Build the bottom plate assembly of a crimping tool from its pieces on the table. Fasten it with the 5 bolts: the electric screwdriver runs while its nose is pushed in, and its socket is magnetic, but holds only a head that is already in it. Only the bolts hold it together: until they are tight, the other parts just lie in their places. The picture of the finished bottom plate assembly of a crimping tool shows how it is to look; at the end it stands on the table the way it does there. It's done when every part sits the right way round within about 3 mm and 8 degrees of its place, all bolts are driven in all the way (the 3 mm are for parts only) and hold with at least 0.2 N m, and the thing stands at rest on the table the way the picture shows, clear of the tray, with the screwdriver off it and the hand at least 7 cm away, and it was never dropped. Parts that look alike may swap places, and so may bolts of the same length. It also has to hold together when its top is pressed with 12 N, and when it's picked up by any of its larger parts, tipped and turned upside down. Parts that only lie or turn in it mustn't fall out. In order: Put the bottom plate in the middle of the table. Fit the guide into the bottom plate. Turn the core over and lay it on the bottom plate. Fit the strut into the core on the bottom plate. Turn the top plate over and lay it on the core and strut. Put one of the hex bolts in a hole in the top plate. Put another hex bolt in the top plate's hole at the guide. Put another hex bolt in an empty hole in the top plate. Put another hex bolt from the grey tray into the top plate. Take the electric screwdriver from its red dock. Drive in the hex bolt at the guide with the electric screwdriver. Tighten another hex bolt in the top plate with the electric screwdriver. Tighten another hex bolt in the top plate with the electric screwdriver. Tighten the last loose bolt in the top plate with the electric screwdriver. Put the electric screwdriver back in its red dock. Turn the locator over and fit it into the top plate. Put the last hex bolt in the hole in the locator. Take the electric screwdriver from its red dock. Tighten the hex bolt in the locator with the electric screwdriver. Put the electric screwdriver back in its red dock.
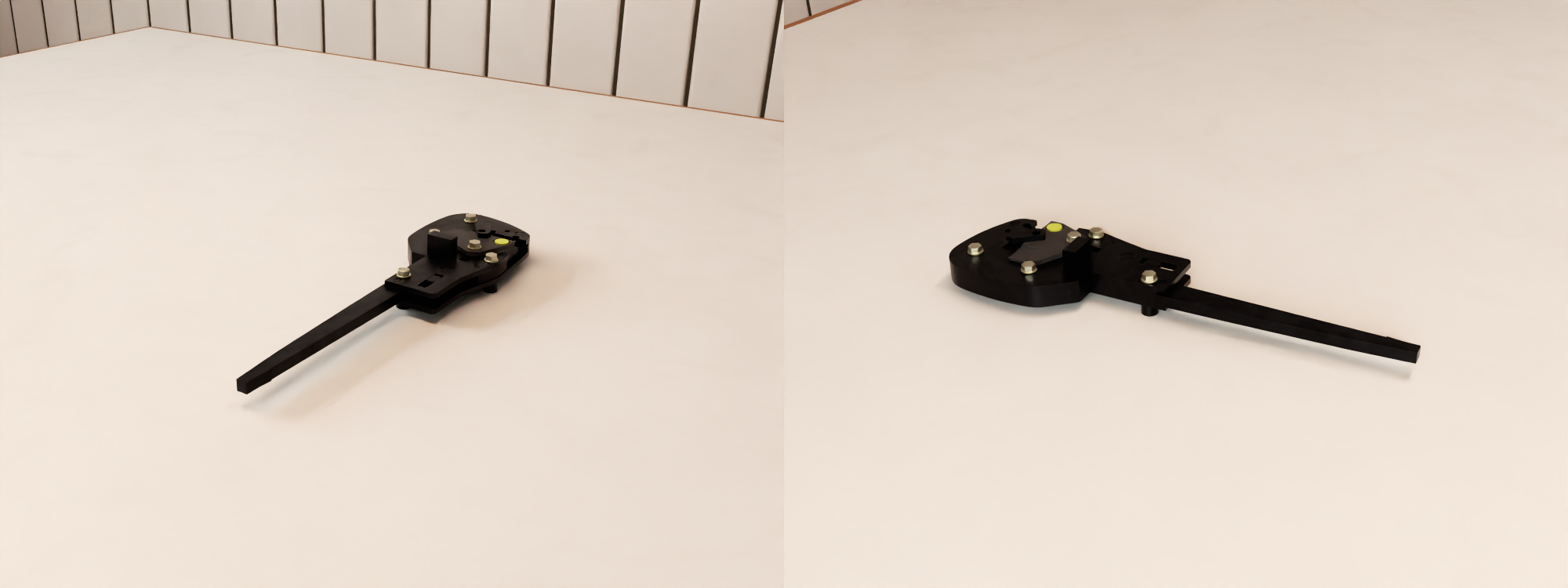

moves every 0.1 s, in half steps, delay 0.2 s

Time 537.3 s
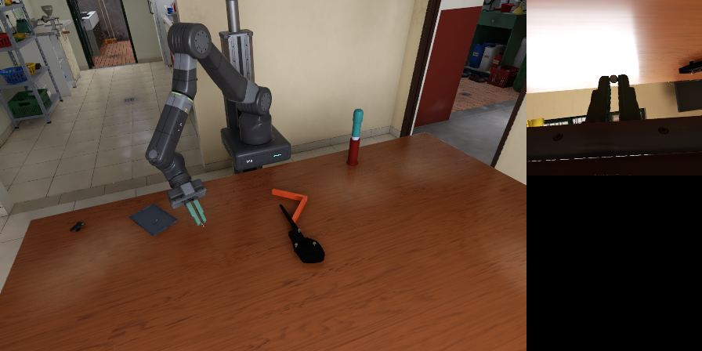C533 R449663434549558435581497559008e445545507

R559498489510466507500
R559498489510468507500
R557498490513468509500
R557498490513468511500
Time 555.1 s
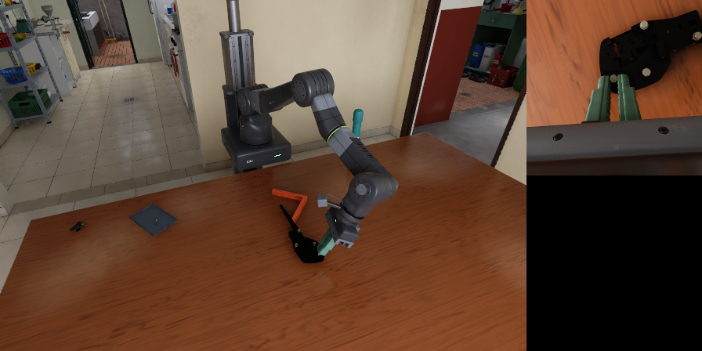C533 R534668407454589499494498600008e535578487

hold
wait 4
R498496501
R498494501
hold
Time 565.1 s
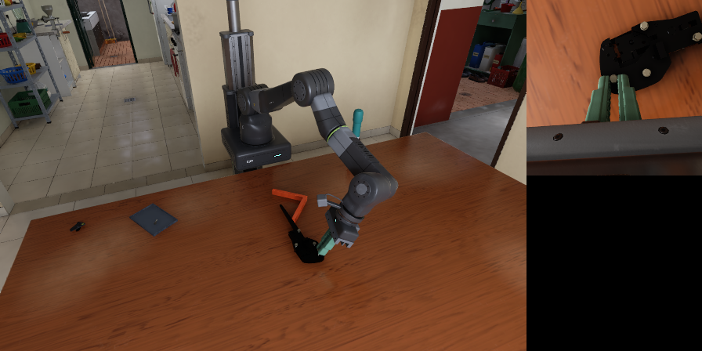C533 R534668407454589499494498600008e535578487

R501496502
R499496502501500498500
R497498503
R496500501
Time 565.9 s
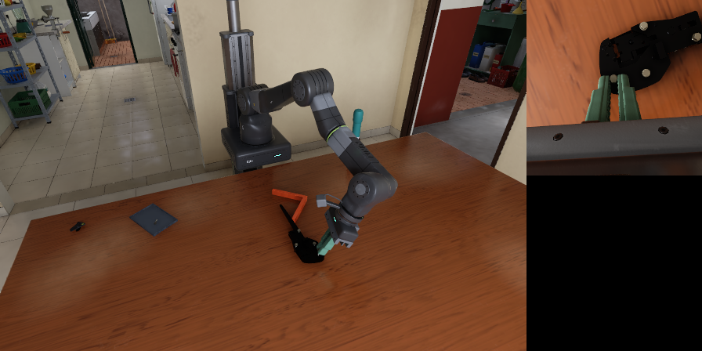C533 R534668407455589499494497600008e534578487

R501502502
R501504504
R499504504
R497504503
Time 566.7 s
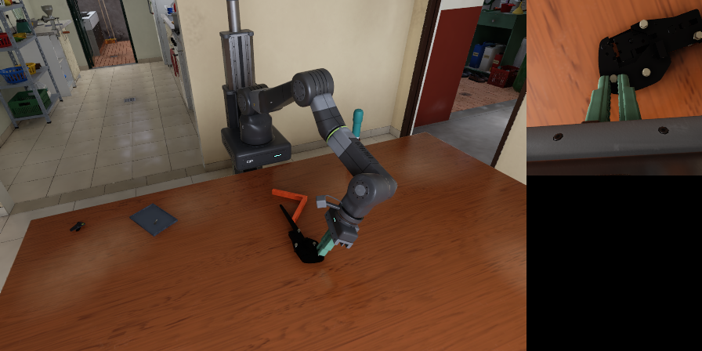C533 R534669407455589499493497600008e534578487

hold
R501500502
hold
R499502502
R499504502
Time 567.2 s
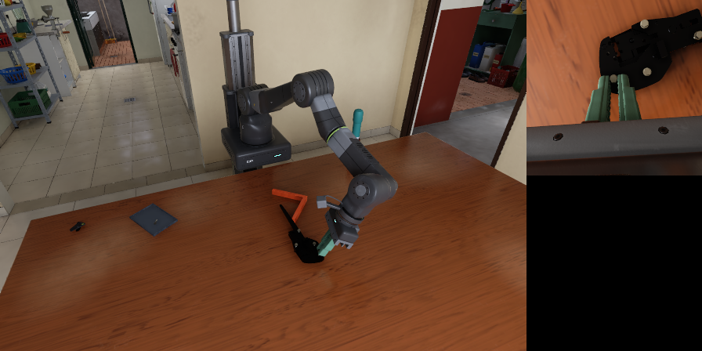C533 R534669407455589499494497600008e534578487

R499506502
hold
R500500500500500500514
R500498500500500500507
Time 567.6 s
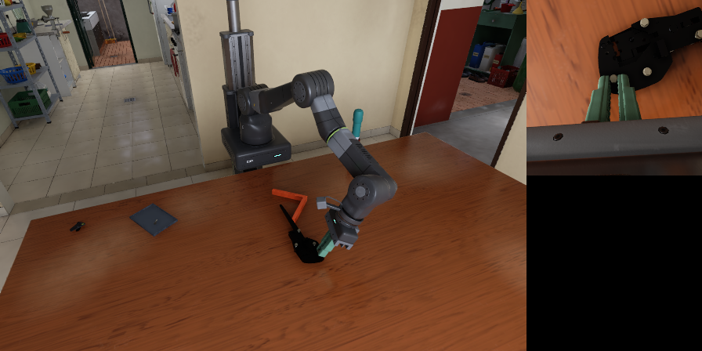C533 R534670407455589499494497600008e535579487

hold
R499498502
hold
hold
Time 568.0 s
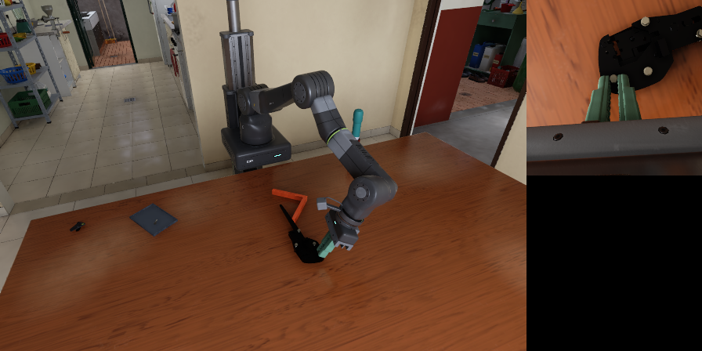C533 R534671407455589500494497600008e535579487

hold
hold
hold
hold
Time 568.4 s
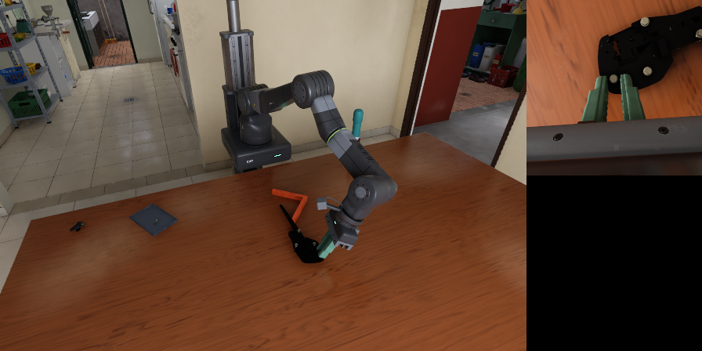C533 R534671407455589500494497600015e535579487

hold
hold
hold
hold
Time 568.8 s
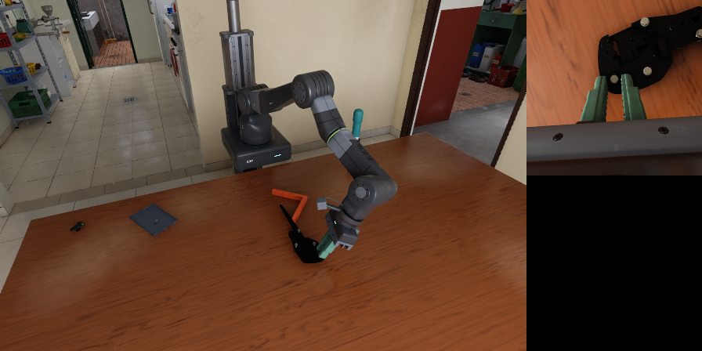C533 R534671407455589500494497600015e535579487

hold
hold
hold
hold
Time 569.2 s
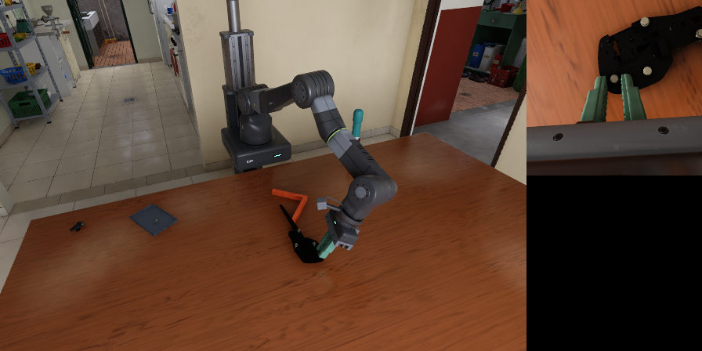C533 R534671407455589500494497600015e535579487

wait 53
R498494501
R498484501
R503472510499498498505
R509458531501492498500
R517452551503484497500
R526454572505478495500
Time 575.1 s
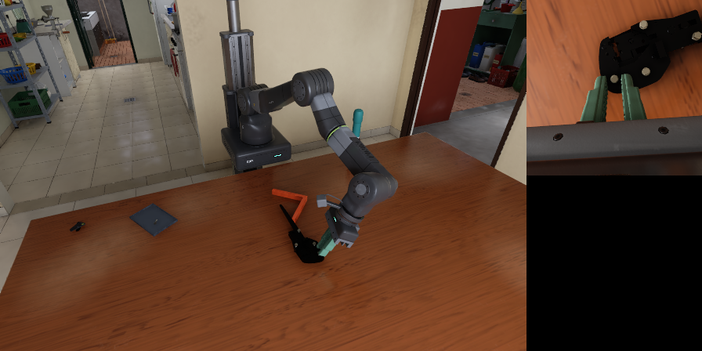C533 R534667408455589499493497600015e534576488

R532456584506476492509
R533454588506476492500
R533454586507474494504
R532456584509474493500
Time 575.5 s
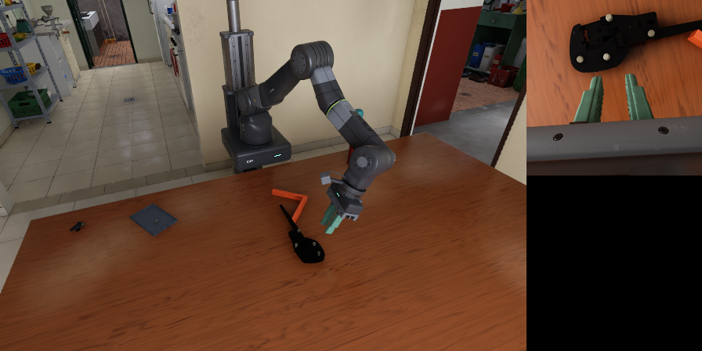C533 R540658422459591495477495597024e535558499

R534458582508476492506
R534458582506476492500
R532456584507474494505
R534454584507474494500
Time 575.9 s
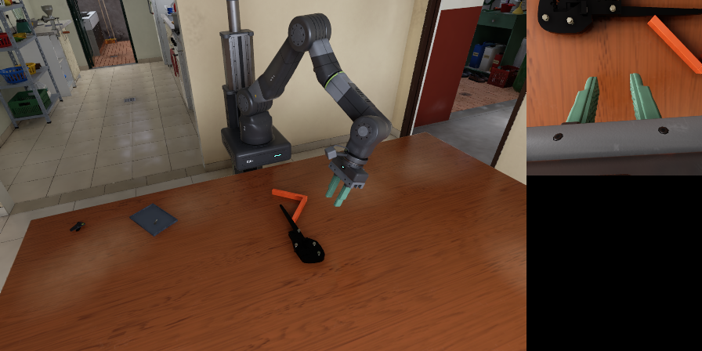C533 R548648441466594492458492591034e534542514

R535454586508476492505
R533454588508476492500
R531454589509474493506
R533456586507474494500
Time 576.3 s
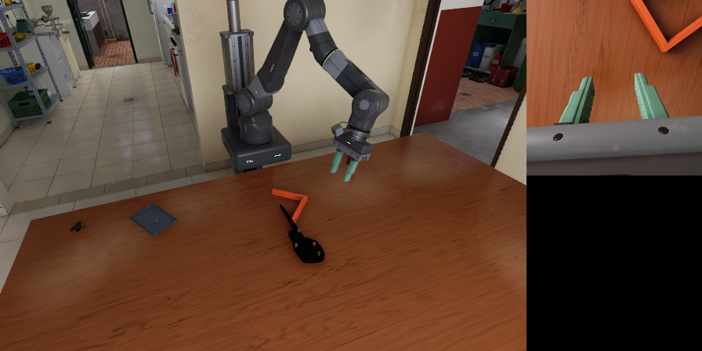C533 R556638459472596491441491580044e531530530

R533458586506476492505
R531458587508476492500
R531456587509474493504
R533456586507474494500
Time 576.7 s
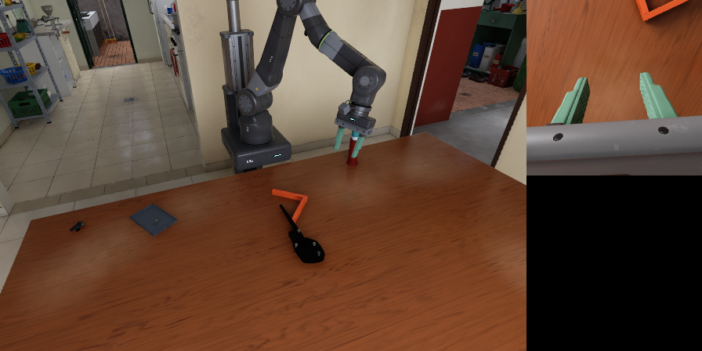C533 R563629479480597490426491566055e526522545

R533458586506476492503
R535458588508476492500
R536462590509474493500
R538468589509474493500
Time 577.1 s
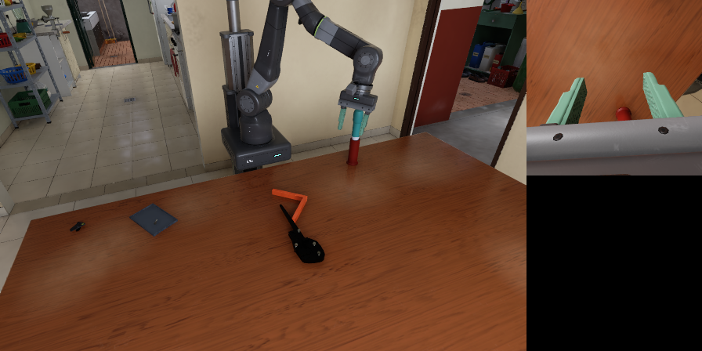C533 R571619498487599492414493550062e519516557

R538474589508474492500
R539484593508474492500
R537494594506476492505
R534498582507478494500
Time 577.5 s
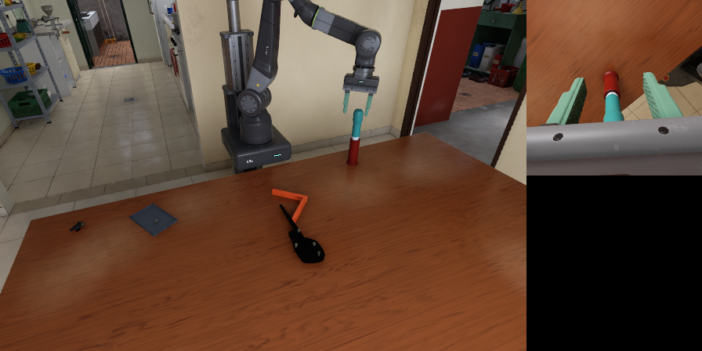C533 R579612518493600495405495531062e513513566

R525500566507482494500
R517500545505488496500
R507498525503492497497
R503498510
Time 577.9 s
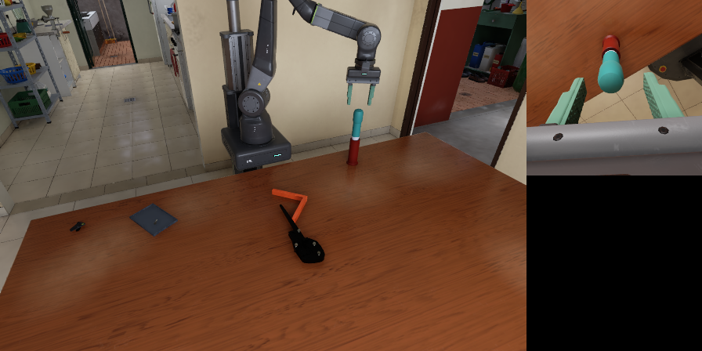C533 R587612536499600498401499514067e511512570

hold
hold
hold
hold
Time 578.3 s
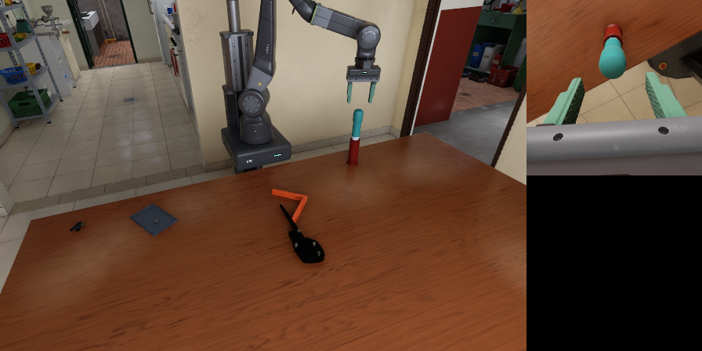C533 R588611539500600500401500510064e511512571

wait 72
R498500501
R499508498
R501520496500500500497
R502538493500500500507
R500554494500500500490
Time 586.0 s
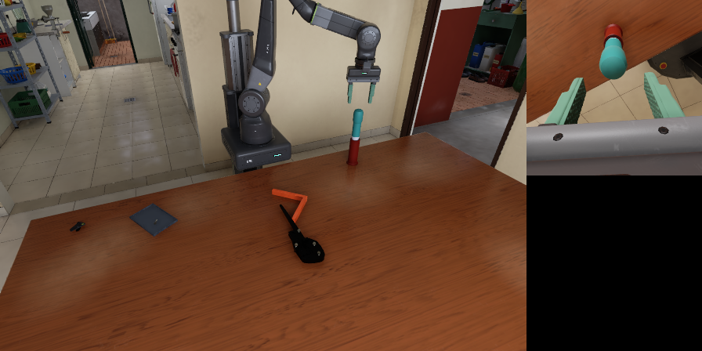C533 R588612539500600500401500511064e511512571

R497564497
R498564499500500500495
R498556501
R498544501
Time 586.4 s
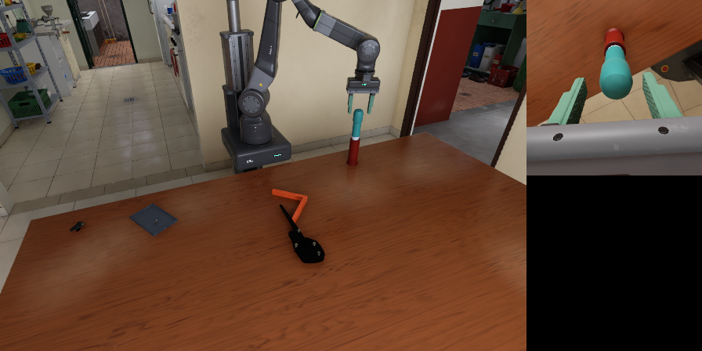C533 R589624538499600500401499511061e518514569

R496528501499500498505
R496516501
R496506501
hold
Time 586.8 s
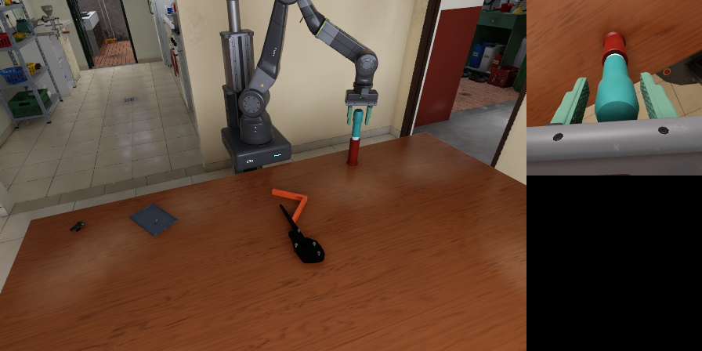C533 R588634538500600500401500510056e524516568

hold
R498500501500500500460
R498500501500500500460
R498498499500500500460
R498498499
R498498501500500500460
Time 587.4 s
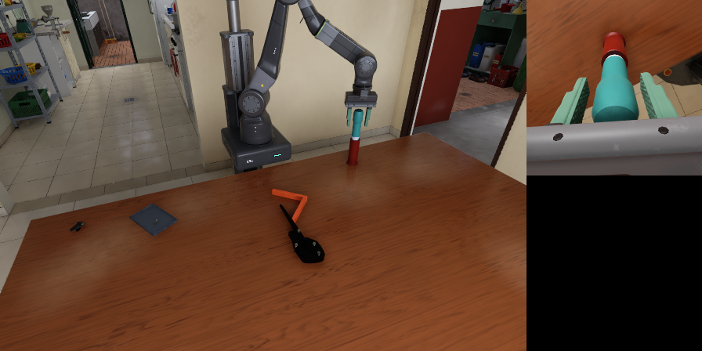C533 R588635538500600500401500511056e524517568

hold
hold
hold
hold
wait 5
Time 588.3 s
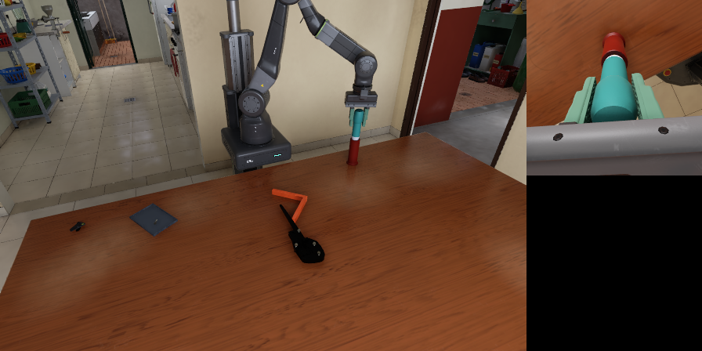C533 R588635538499600500401499510038e524517568

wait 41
R498496501
R498486501
R498474501
R498458501
R500446500
R500432500
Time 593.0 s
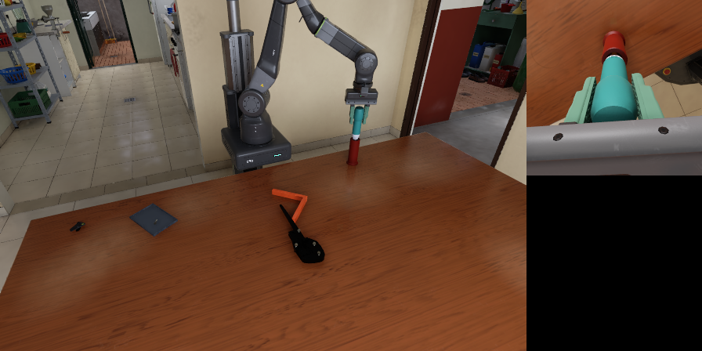C533 R588631538499600500401499510038e522516569

R500420500
R498412501
R494416493
R486428479
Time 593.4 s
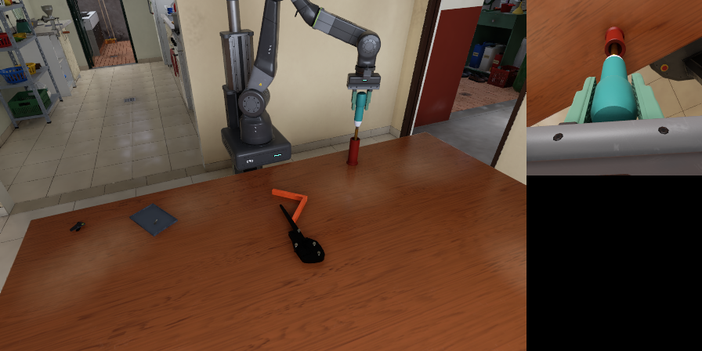C533 R589616538500600500401500511037e515513570

R473450458
R461478434
R454496417
R450504412
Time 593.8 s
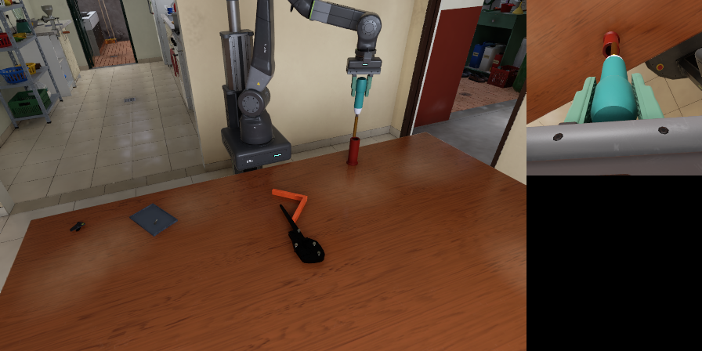C533 R585603532500600500401500510037e507512571

R450508412
R450508412
R450510412
R446514413
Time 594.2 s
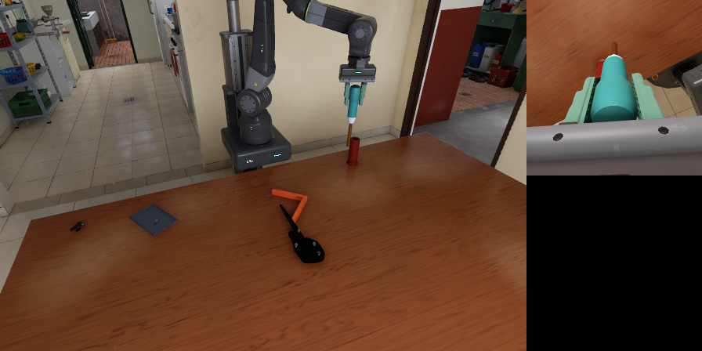C533 R574604512500600501401500511037e506512566

R445514416
R448512417
R449512417
R449512415
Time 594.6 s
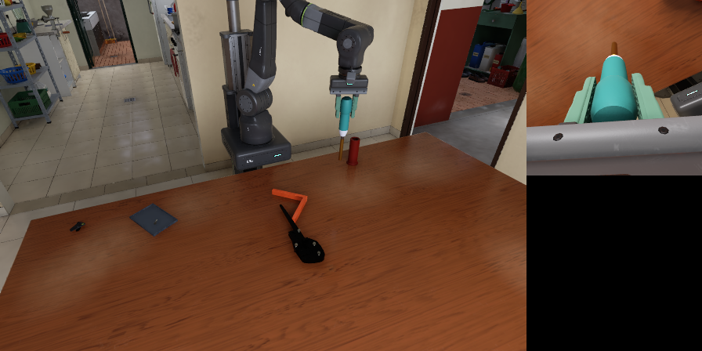C533 R563607493500600501401500511037e507513560

R448512413
R446512413
R446512418
R446510418
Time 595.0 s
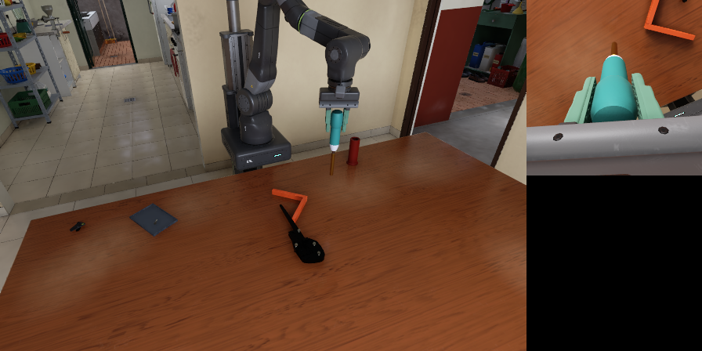C533 R552610474500600501401500511037e510515550

R448510417
R449508417
R449508417
R449508417
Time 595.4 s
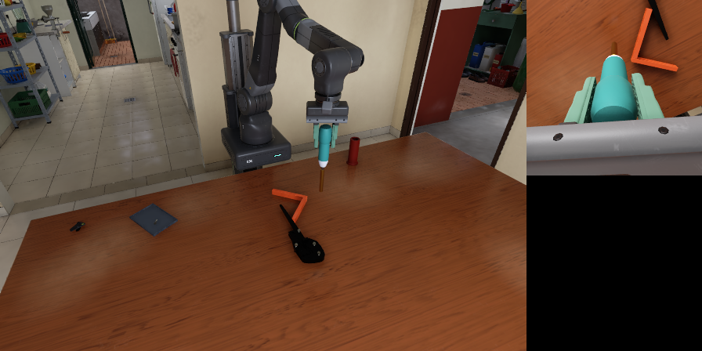C533 R540613455500600501401500510037e511519538

R451510414
R449510417
R449510417
R449510417
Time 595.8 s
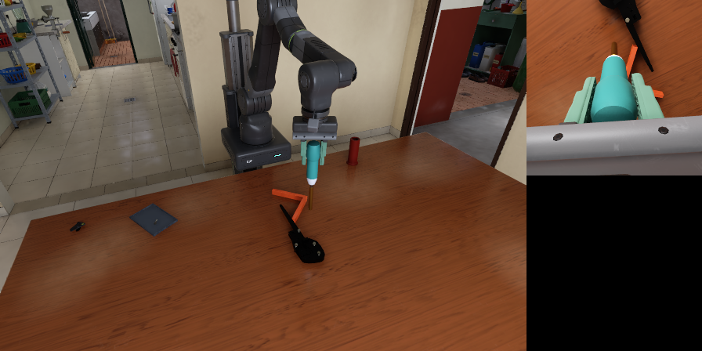C533 R529616436500600501401500510037e510526523

R455512421
R463520436
R475524455
R490522480
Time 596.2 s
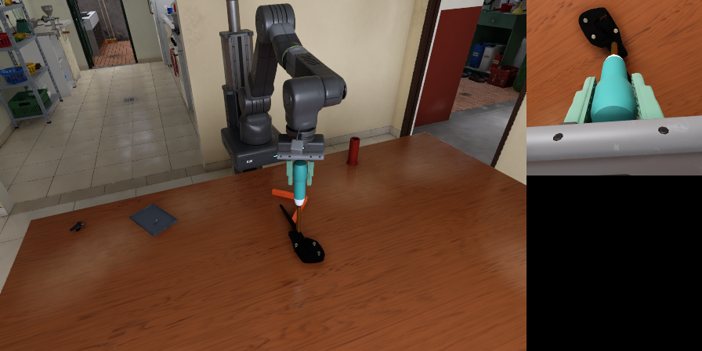C533 R519620418500600501401500511037e508536509

R497516497
R501506504
hold
hold
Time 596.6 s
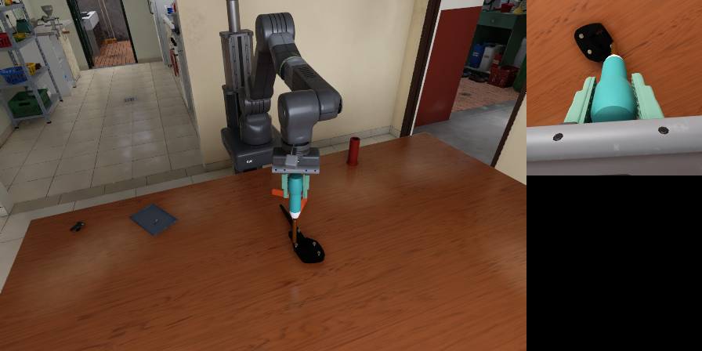C533 R516625413500600501401500511037e508541503

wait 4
R499498502
hold
hold
hold
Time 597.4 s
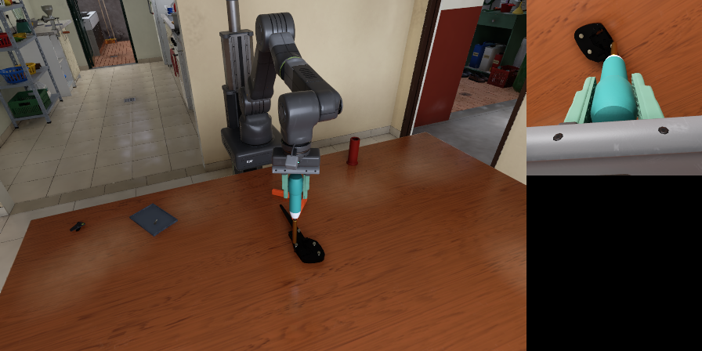C533 R517625414500600501401500511037e508541503

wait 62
R504498505
R509502510
R509504510
R504504507
R501506504
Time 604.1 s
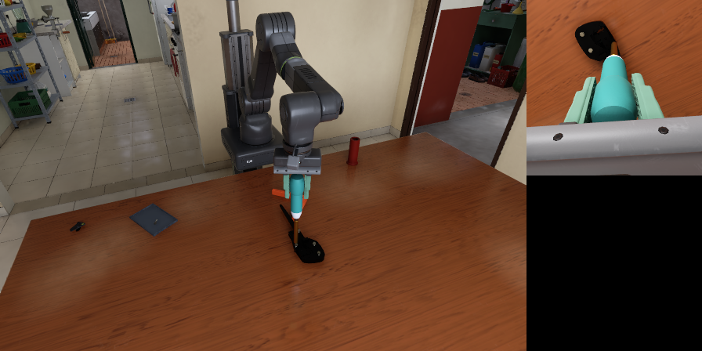C533 R518626415500600501401500510037e508541503

R501506502
R501506502
R499506502
R499506502
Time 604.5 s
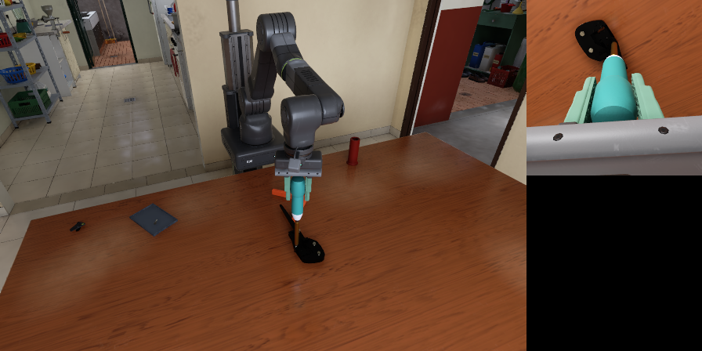C533 R518628415500600501401500511037e509541503

R499508502
hold
hold
R501504504
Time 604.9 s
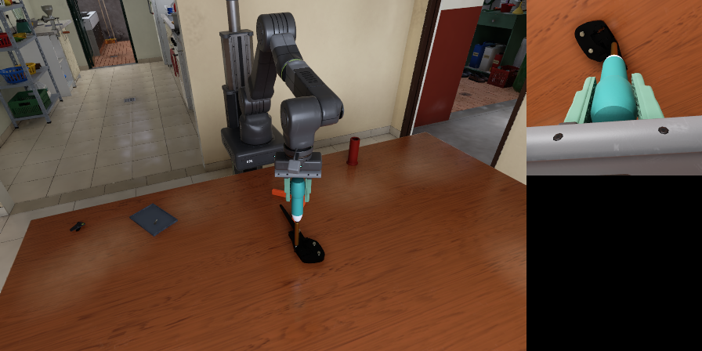C533 R518629415500600501401500510037e509541503

R504504505
R502500508
R500504508
R498504507
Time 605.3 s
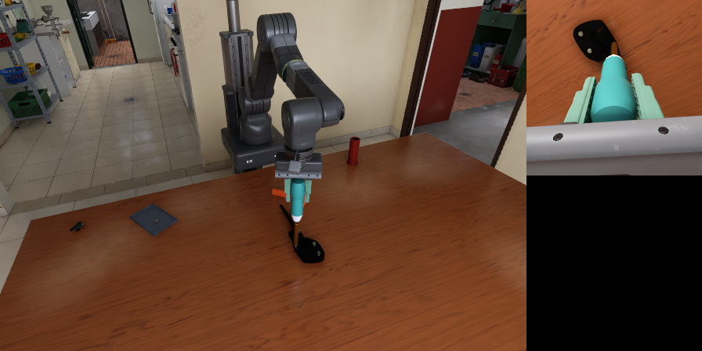C533 R518629415499600501401499511037e509541503

R495502504
R495502504
R496504499
R497504497
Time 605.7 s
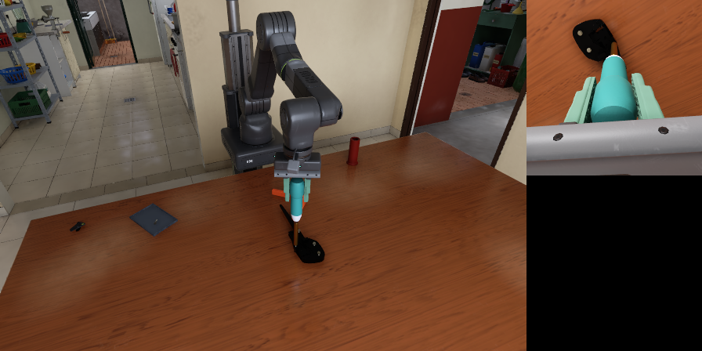C533 R518629416500600500401500510037e508540504

R499504496
R501504498
R504504499
R502504501
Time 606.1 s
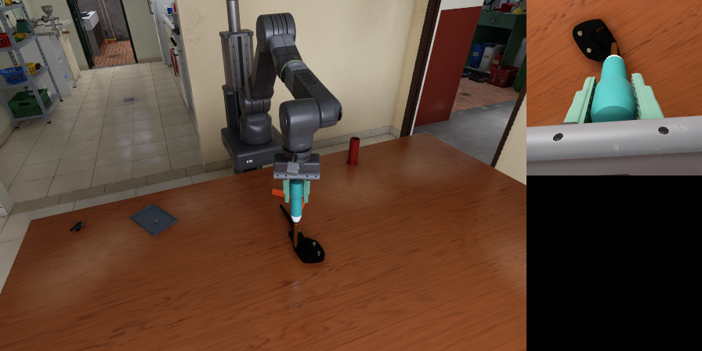C533 R517630415500600501401500510037e508541502

R501504504
hold
hold
R499504502
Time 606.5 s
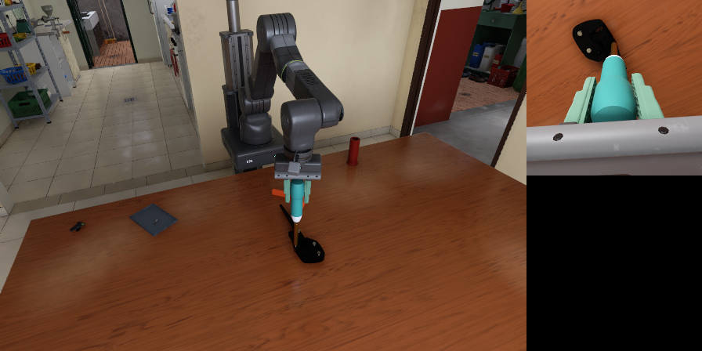C533 R518630416500600501401500510037e509541503

hold
hold
hold
hold
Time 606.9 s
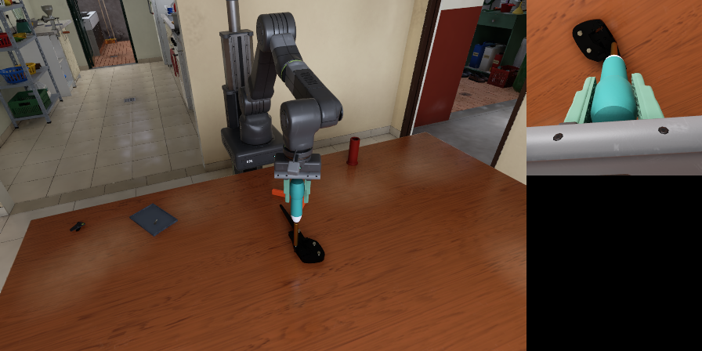C533 R518630416500600501401500510037e509541503

hold
hold
hold
hold
